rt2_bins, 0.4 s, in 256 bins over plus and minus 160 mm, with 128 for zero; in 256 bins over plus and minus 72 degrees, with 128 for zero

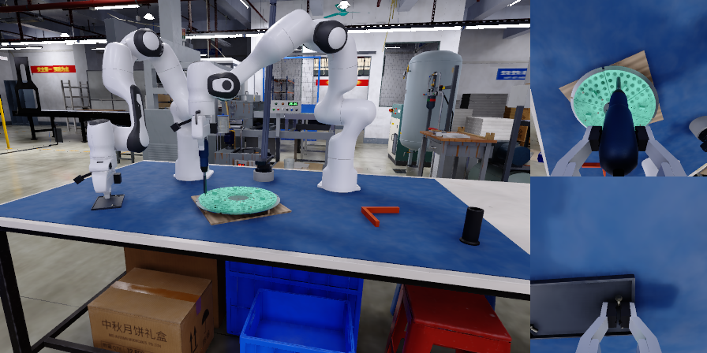R 445 -520 17, 0 0 -100, -88 -48 0, 4. L 404 -131 219, 0 1 -100, -97 -25 -1, 36. Camera 1406 326 380, -95 -21 -24, -22 97 1

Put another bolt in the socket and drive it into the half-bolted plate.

0 128 126 128 128 128 128 233 128 129 128 128 128 128 170
